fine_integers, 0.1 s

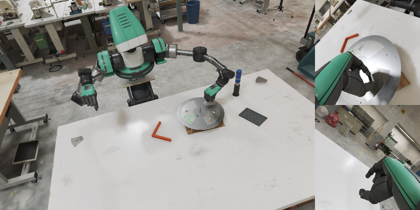R 572 -296 305, 42 1 -91, 91 1 42, 18, tips 15 24 125, 15 70 125, 6 43 74, -10 40 66, -21 39 59. L 548 406 94, 1 0 -100, 8 100 0, 6, tips 15 -31 124, 16 -60 125, 6 -45 63, -10 -43 56, -22 -42 51. Base. Camera 1557 -110 1064, -75 12 -66, 26 96 -13
57204,-29591,30466,19706,19968,4411,1813,1517,2369,12461,1493,7019,12526,646,4346,7386,-1001,3977,6593,-2078,3891,5936,54828,40597,9404,1324,31296,36,593,1500,-3131,12422,1615,-5966,12474,623,-4482,6268,-1002,-4309,5575,-2165,-4176,5075,0,0,0

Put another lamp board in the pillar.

57210,-29618,30454,19717,19956,4411,1859,1539,2409,12415,1529,7045,12573,641,4359,7409,-1006,4046,6524,-2069,3912,5915,54861,40596,8659,1367,31261,0,0,1577,-4059,12130,1670,-5099,12228,622,-4455,6285,-1018,-4338,5558,-2104,-4113,5127,3,-15,1
